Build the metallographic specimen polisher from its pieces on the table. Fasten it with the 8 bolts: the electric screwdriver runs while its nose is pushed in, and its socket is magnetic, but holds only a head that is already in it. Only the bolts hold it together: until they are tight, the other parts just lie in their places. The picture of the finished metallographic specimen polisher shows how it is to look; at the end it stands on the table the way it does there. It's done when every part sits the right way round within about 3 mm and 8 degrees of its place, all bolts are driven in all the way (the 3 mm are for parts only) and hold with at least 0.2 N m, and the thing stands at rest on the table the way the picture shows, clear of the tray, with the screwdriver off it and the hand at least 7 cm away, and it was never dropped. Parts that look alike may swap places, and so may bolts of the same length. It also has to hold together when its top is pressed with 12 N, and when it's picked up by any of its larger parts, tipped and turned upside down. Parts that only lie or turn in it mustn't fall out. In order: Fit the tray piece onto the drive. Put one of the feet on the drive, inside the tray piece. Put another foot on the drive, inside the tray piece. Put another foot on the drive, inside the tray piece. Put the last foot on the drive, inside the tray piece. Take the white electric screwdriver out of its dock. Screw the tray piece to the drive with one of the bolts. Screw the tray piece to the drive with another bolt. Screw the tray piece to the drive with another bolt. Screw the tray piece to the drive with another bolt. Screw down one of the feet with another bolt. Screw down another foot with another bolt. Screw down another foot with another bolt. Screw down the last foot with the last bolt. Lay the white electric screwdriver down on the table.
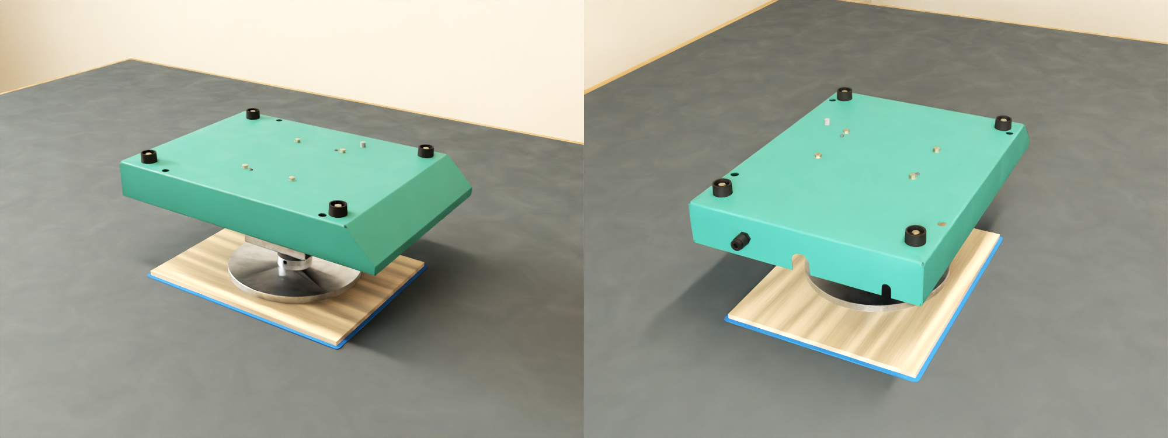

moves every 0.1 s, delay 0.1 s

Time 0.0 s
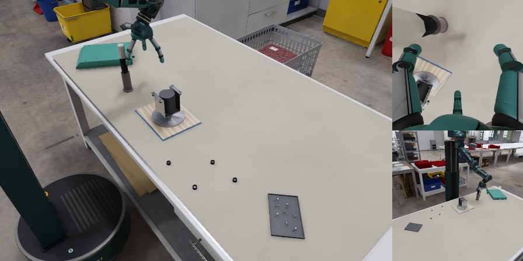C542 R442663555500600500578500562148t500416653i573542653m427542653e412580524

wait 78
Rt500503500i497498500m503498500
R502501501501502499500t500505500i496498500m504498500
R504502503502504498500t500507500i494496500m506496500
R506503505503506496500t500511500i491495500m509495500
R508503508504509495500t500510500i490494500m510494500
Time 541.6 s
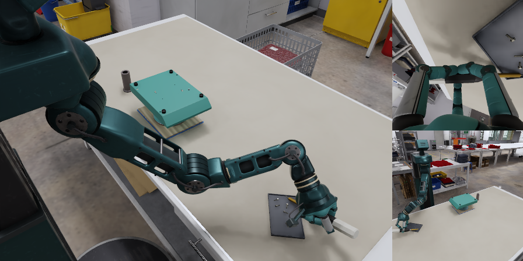C542 R590690365545589492488515598015t500493643i507504644m472516653e498658382

hold
hold
hold
hold
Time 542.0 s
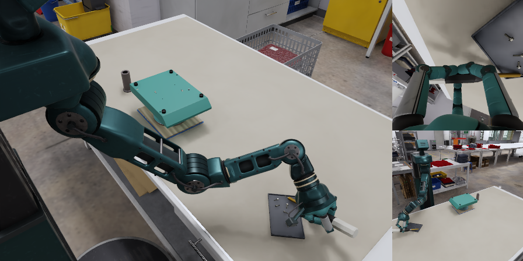C542 R590690366545589492488515598015t500493643i507504644m472516653e498658382

R500497499
R502496497
R504493493
R505492490
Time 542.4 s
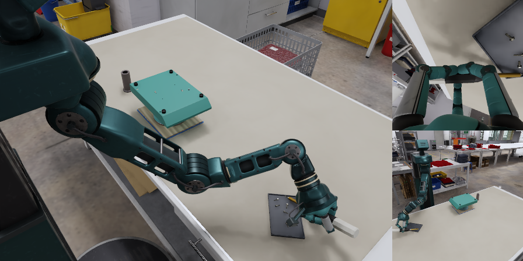C542 R591689365545589492488515598015t500493643i507504644m472516653e499658382

R504494493
R501497498
hold
hold
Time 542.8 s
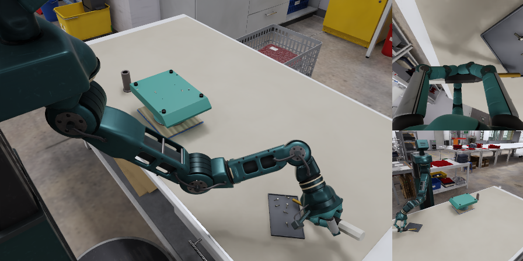C542 R592687362545589492488515598015t500493643i507504644m472516653e500656381

hold
hold
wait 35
R501499501501499500500
R503499503501497500500
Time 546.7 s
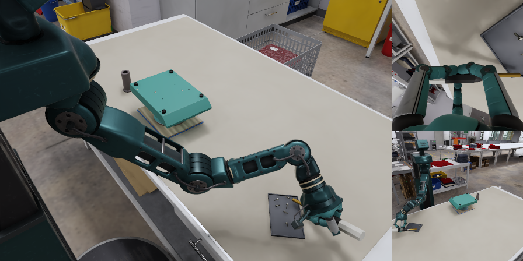C542 R592687362545589492487515598015t500493643i507504644m472516653e500656381

R506499506500493499500
R508499508500490499500
R509499509500488500500
R511498509500487500500
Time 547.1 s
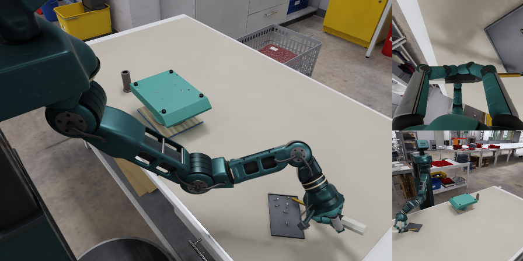C542 R595687365546589498476515596015t500493643i507504644m472516653e501656381

R511499509500487499500
R510499509500488499500
R510499509500488499500
R510499509500489499500
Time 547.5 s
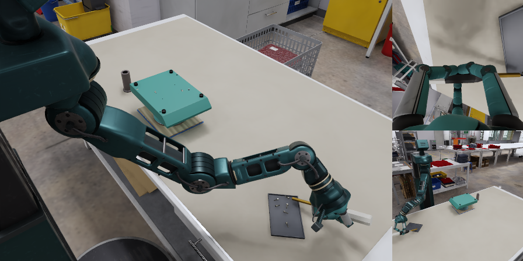C542 R600687370546589506458515590015t500493643i507504644m472516653e502654380

R507499507500491500500
R504499505500494500500
R502499502
hold
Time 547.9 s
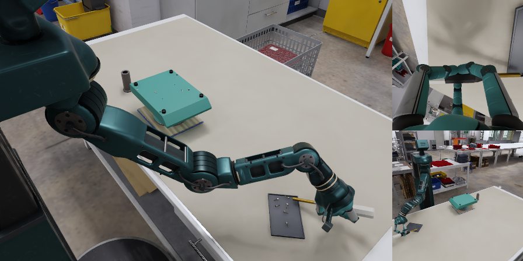C542 R603688372545589511448515584015t500493643i507504644m472516653e503653379

hold
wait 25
R498499501
R497499502
R496500503
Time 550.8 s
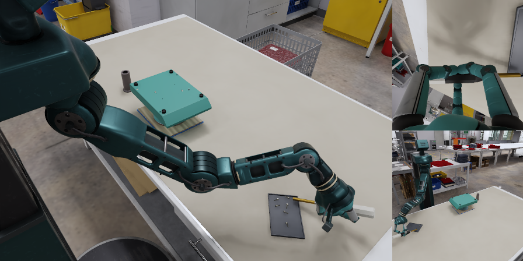C542 R603688372545589511448515584015t500493643i507504644m472516653e503653379

R495501503
R496502503
R498502502
R499502501
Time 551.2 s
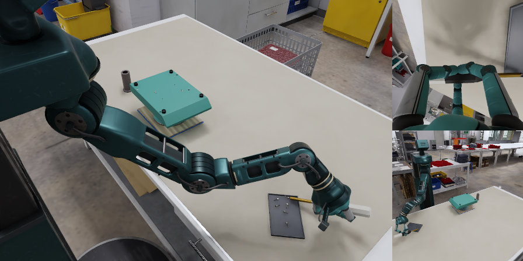C542 R601689374545589511448515584015t500493643i507504644m472516653e502654380

R499501501
R498500501
R498499501
R498499501
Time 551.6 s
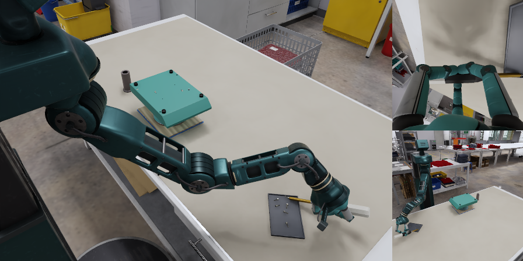C542 R601690374545589511448515584015t500493643i507504644m472516653e501655380

R497498502
R496499502
R496499502
R494499502
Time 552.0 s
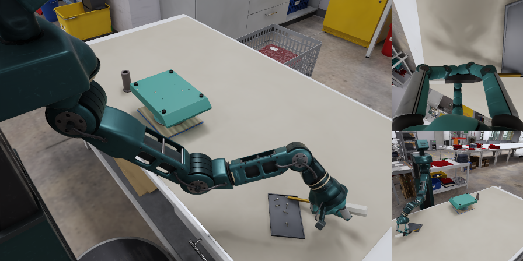C542 R600690375545589511448516584015t500493643i507504644m472516653e500656380

R491499502
R489500502
R489499502
R489499502
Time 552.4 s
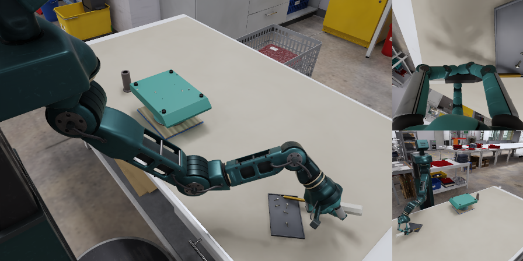C542 R597690376545588511448516584015t500493643i507504644m472516653e498659381

R488498502
R488498501
R489499501
R491499501
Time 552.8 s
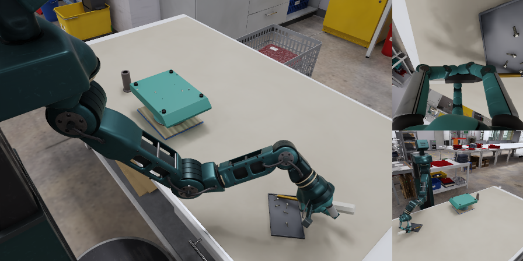C542 R592690376545589511448516584015t500493643i507504644m472516653e494662381

R493500500
R496500500
R497500500
R498499500
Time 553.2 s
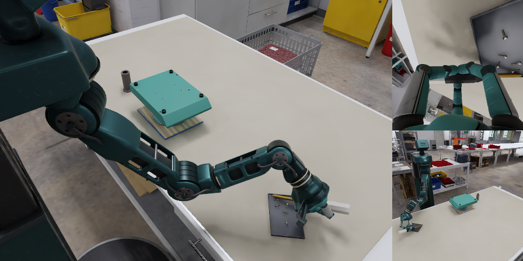C542 R589690377545588511448516584015t500493643i507504644m472516653e492664381

R498498500
R498498500
R498499500
R498499500
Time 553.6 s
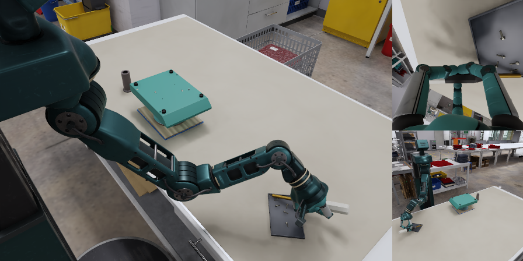C542 R588690377545589511448516584015t500493643i507504644m472516653e491665381

hold
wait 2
R500498500
R501496499
R504494497502498499500
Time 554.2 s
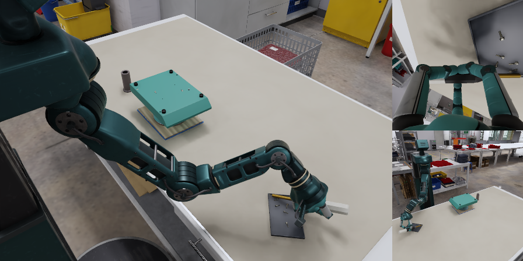C542 R588690376545589511448515584015t500493643i507504644m472516653e491665381

R508493494505497497500
R508494494506497496500
R504496497
R501498499
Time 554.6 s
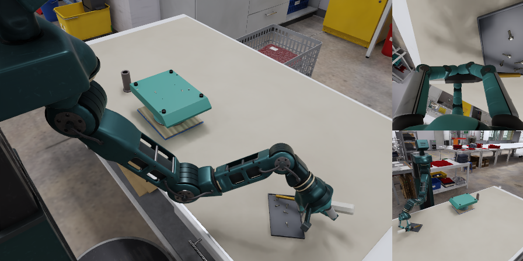C542 R591688375547586518446512583015t500493643i507504644m472516653e492664378

hold
hold
hold
hold
hold
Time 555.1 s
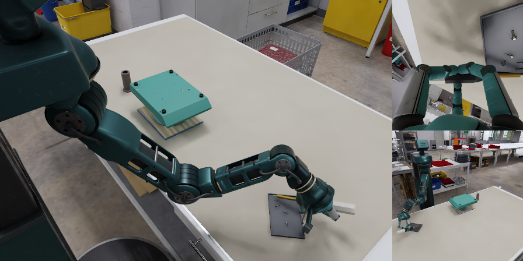C542 R591687375548586519446512583015t500493643i507504644m472516653e492664378

hold
hold
hold
hold
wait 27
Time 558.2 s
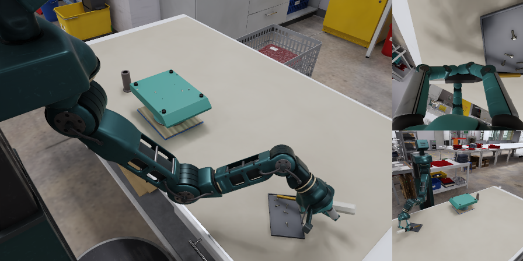C542 R591687375548586518446512583015t500493643i507504644m472516653e492664378

hold
hold
hold
hold
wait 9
